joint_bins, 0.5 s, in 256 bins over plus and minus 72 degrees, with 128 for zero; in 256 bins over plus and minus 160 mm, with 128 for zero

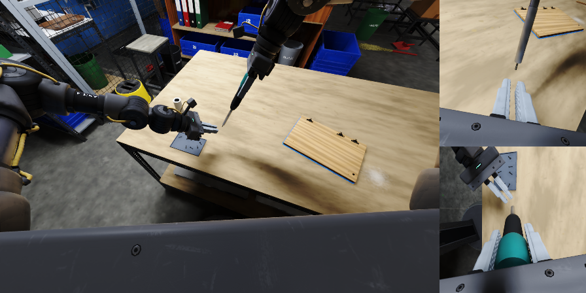R joints 122 23 -116 95 -51 39 -86, 537 -97 272, -10 38 -92, 97 -16 -17, 36. L joints 93 30 -124 112 0 -7 -96, 511 0 110, 20 -82 -53, -97 -24 0, 9. Torso joints 658. Base. Camera 121 -4 580, 54 -3 -84, -5 -100 0

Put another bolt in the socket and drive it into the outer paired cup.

128 129 128 129 128 127 129 0 128 127 128 127 128 129 128 22 128 128 128 122
